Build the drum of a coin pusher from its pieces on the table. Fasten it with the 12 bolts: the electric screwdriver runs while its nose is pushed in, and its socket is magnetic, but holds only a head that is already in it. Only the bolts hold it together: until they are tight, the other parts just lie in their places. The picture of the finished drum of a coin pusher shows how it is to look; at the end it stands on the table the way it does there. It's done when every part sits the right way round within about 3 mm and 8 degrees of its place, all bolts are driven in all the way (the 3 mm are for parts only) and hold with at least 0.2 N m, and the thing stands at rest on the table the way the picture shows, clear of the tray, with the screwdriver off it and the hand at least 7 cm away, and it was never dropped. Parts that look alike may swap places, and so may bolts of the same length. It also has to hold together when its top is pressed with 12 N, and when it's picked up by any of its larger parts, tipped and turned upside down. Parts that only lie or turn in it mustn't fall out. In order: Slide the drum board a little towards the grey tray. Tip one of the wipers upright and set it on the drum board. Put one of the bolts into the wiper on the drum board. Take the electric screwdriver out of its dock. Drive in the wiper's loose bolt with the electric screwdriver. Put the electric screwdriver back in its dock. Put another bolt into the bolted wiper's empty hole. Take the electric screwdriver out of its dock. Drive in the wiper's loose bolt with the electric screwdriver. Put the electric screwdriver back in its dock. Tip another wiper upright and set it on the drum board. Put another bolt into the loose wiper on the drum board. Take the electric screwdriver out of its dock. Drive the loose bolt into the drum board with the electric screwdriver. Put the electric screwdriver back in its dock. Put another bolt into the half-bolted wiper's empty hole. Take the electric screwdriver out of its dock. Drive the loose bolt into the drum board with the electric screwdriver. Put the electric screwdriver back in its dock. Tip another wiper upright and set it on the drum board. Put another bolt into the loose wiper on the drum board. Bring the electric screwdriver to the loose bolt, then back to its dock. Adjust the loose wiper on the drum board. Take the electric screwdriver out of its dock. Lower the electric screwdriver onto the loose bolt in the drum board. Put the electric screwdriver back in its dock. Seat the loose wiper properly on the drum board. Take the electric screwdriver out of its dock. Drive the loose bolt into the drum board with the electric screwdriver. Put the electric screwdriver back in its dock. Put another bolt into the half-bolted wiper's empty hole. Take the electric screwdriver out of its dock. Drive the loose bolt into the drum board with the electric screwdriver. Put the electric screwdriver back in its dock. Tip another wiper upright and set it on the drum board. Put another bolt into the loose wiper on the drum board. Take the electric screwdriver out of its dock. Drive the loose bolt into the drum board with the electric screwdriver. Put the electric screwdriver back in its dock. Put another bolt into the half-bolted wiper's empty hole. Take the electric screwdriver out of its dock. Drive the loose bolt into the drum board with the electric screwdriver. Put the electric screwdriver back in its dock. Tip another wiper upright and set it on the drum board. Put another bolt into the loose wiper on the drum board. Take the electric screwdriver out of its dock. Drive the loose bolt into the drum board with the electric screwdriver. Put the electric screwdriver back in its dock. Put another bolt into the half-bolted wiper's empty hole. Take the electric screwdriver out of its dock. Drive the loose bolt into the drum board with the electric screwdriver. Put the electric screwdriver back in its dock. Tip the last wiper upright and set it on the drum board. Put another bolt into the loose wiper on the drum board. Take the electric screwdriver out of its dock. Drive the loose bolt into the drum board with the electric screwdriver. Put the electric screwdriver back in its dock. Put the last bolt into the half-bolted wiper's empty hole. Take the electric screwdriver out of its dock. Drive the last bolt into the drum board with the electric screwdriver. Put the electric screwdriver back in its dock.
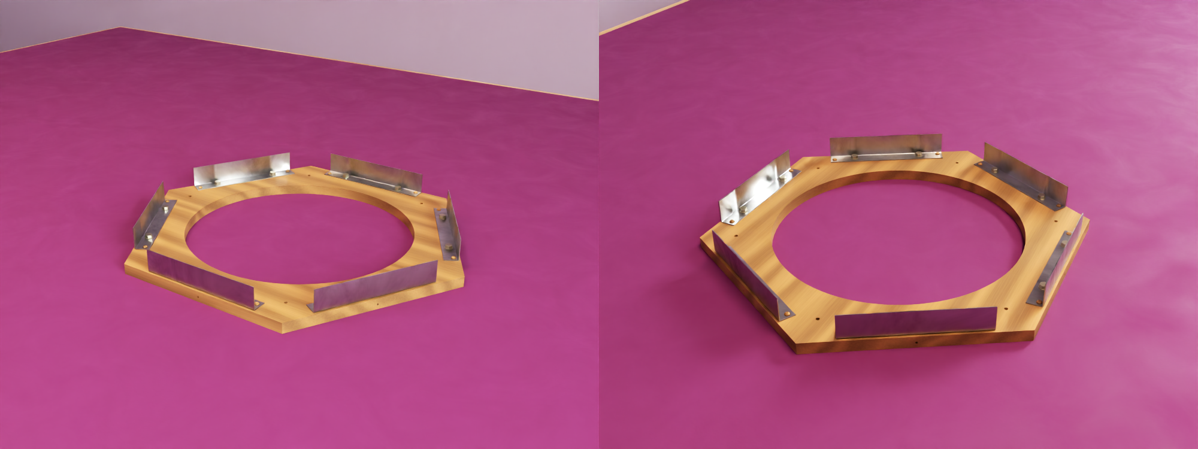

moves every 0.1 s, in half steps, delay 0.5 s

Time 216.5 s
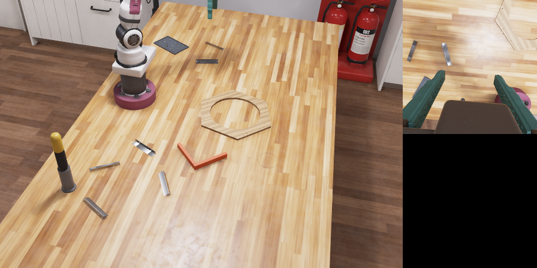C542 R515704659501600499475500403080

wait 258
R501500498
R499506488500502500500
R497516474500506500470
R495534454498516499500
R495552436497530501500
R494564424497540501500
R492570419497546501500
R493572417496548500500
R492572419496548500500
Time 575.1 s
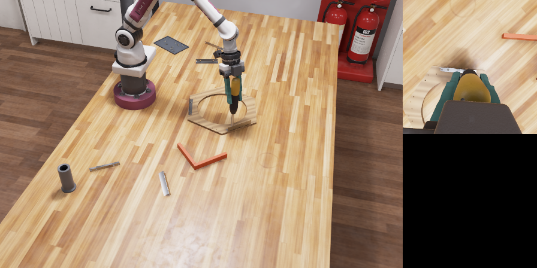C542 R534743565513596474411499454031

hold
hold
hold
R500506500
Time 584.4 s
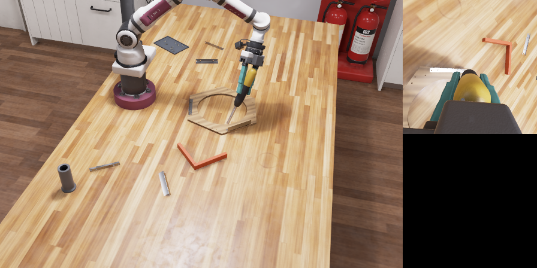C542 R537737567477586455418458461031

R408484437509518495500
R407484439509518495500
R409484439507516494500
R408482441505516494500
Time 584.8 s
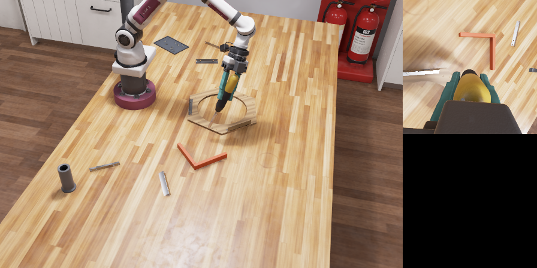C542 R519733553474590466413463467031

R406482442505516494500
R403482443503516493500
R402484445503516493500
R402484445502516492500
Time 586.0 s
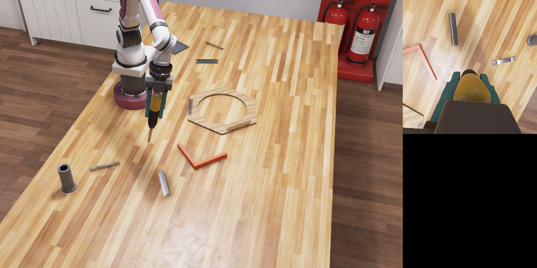C542 R462726521484598485402483494031

R394486457491518496500
R394488457489518495500
R396488458488518497500
R398488458488520497500
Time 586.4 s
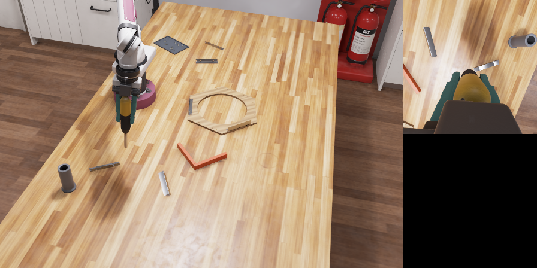C542 R439723510490598483401491508031

R407490463489518499500
R419492466491514500500
R434494471493508501500
R446498474495504502500
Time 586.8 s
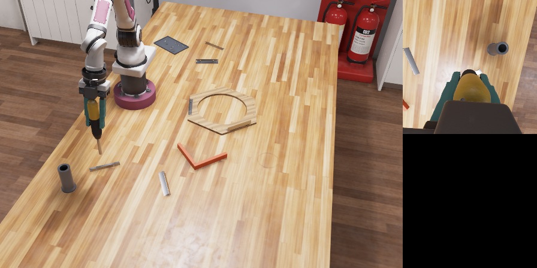C542 R420721503492597479402496519031

R461504479
R474512485
R486522493
R495536496
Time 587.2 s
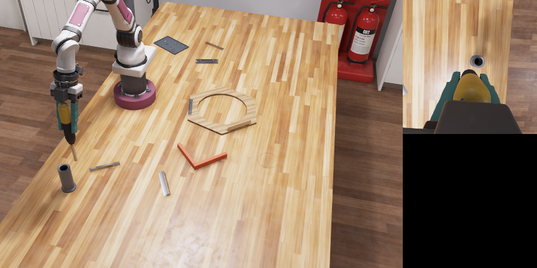C542 R401719495491596474405499530031

R499548497
R500560500
R500564500
R500560500
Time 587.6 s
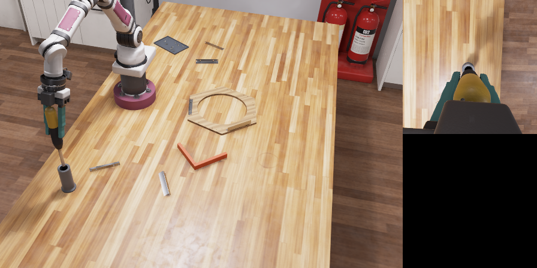C542 R395721492490596473405499531031

R502550501
R501536503
R502526501
R500520500500502500525
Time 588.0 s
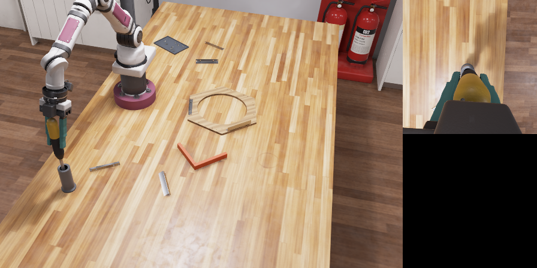C542 R394732492490596472405499531031

R500512500
R500504500500500500500
hold
hold
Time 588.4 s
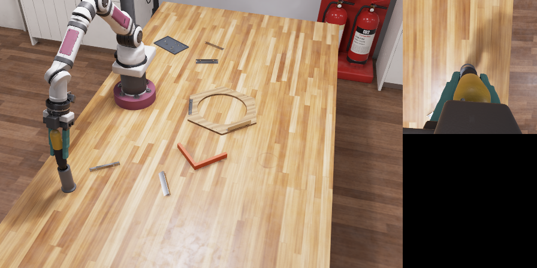C542 R394743492490596472405499531031

hold
hold
hold
hold
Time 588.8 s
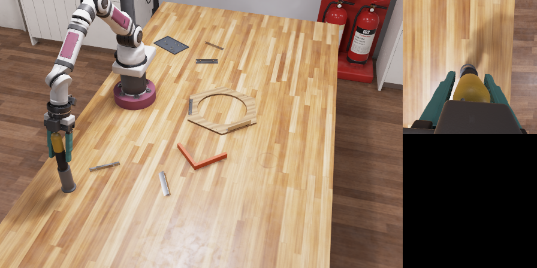C542 R395744492490596472405499531056

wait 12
R499500502
R505498518
R512496536
R521496563
R530498581501502498514
R549520574511516492500
R567548556519532483500
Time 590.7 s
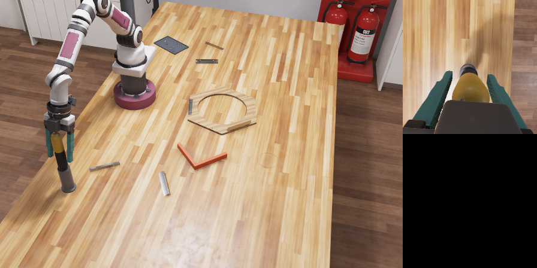C542 R395744493490596472405499531056

R573568543527542480500
R572576539529546481500
R563574534527542486500
R553568529522534491500
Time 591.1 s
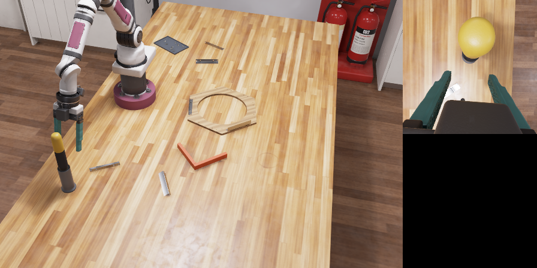C542 R401745507491596474406500535070

R537552520514522493500
R522536510506510496500
R509520504
R504508502
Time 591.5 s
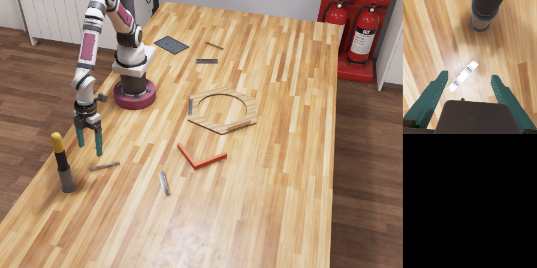C542 R415760515497600493421502562070

R500500500500500500500
R500500500
R500500500
hold
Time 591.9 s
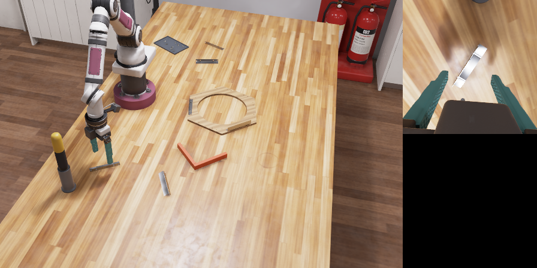C542 R421768518499600500428500569070

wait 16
R500500500500502500460
R496506503500510500460
R494514504500522500460
R492520507500532500473
R492520507500534500500
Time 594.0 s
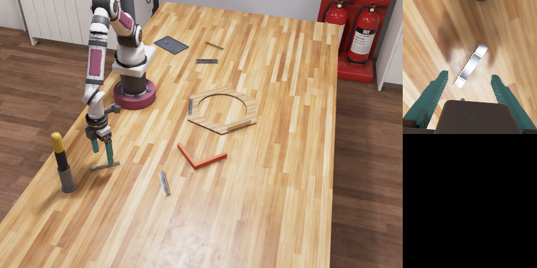C542 R421768518499600500428500569070

R493520506500524500500
R496520503500512500500
R498518499
R498516499
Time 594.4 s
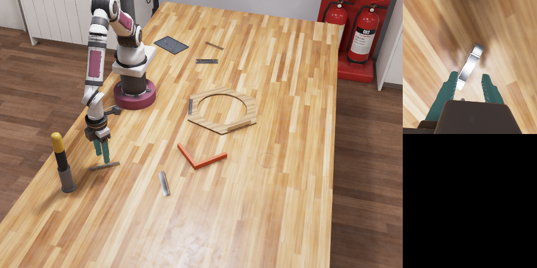C542 R420770519499600500438500579026

R500512500
hold
hold
R500504500
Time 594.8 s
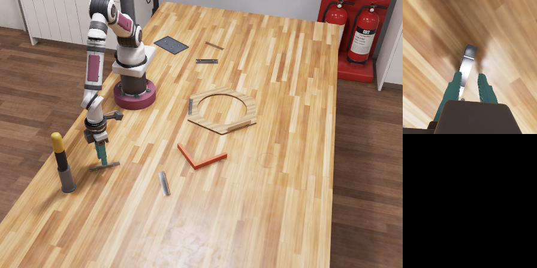C542 R419774520500600500448500585026

R501504498
hold
R502504496
R503504495
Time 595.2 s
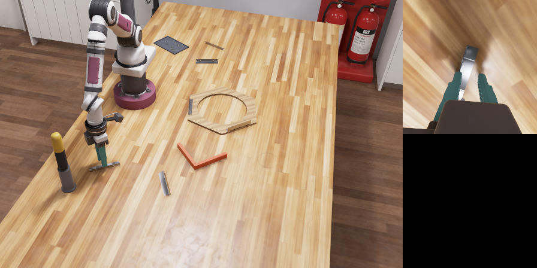C542 R419776519500600500448500585026

R503504495
R503506495
R503506495
R503506495
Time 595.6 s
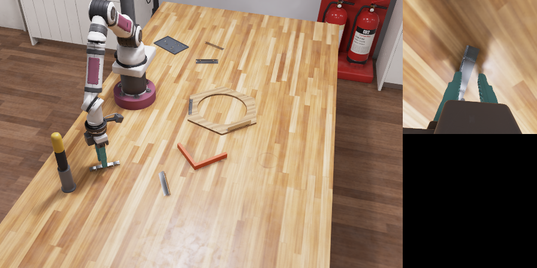C542 R419776519500600500448500585026

R501506494
R502506496
R501502498
R501496498500502500500
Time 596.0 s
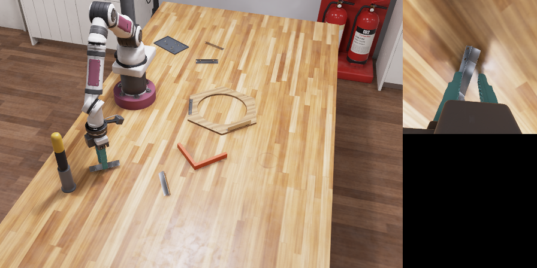C542 R420777518500600500448500585026

R504492497500510500500
R507494494500520500500
R508498493500528500500
R508500493500528500500
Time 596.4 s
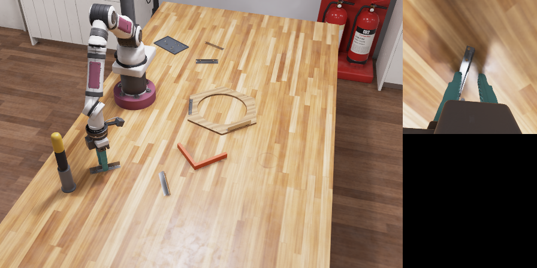C542 R420778517500600500448500585026

R504500495500518500500
R501500498500508500500
hold
hold
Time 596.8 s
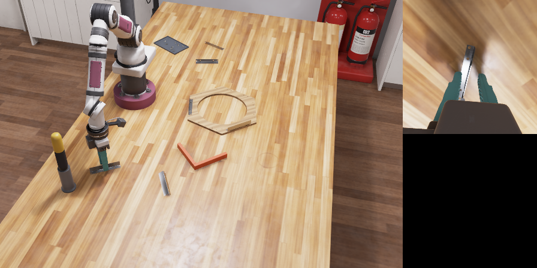C542 R421777516499600500456500590026

hold
hold
hold
hold
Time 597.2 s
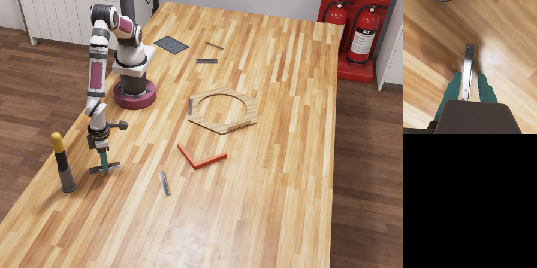C542 R422777515499600500467500594026

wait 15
R499500502500502500474
hold
R499500502
hold
hold
R500486500
R502468501
R521458512500494500500
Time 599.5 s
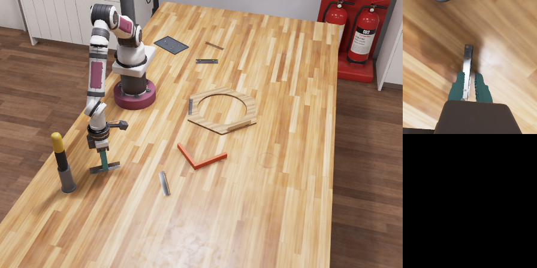C542 R422777515499600500467500594002

R546460529500482500500
R569470546500462500500
R583480555501444498500
R590488558503432499500
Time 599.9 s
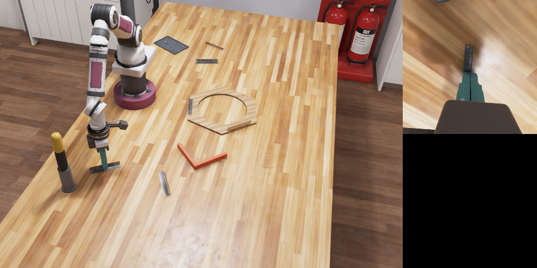C542 R422776516499600500467500594000

R592492559503426499500
R592494559503424499500
R590494558503424499500
R588496557503426499500
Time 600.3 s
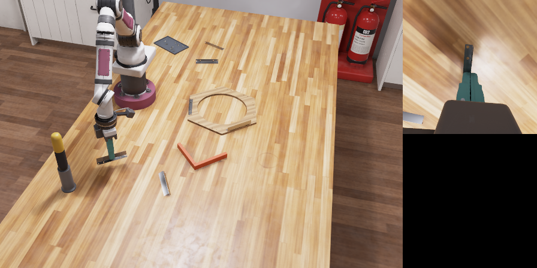C542 R432768522499600499451500587000

R588498557502426496500
R589498560502424496500
R589498560503424499500
R589498560503424499500
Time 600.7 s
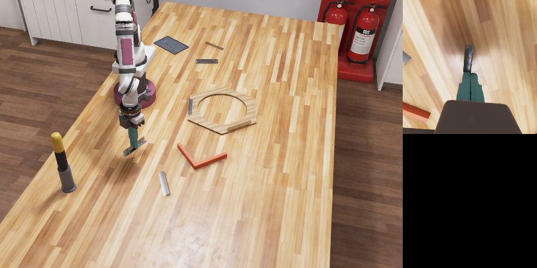C542 R450766533498600499414499551000

R589500560504426497500
R591502561504426497500
R592502559504424497500
R592506559502426496500
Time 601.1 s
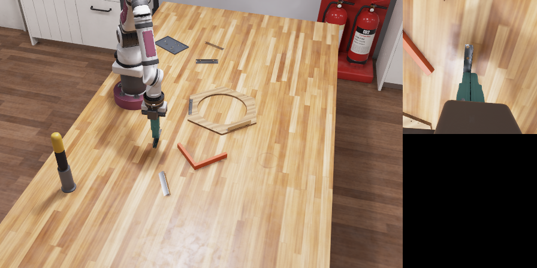C542 R466765543499600499400499507000

R589508560502430496500
R580514556502446496500
R565520546503464499500
R542526529
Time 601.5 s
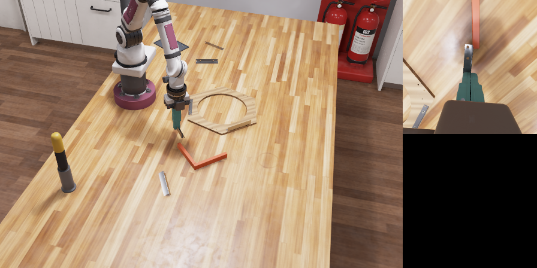C542 R486765556498600499413498450000

R520528514502494496500
R505522504502498496500
hold
hold
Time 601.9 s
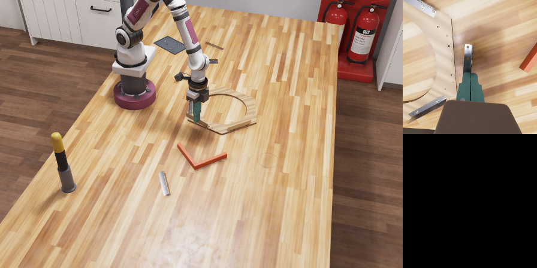C542 R503767567499600498442498419000

hold
hold
hold
hold
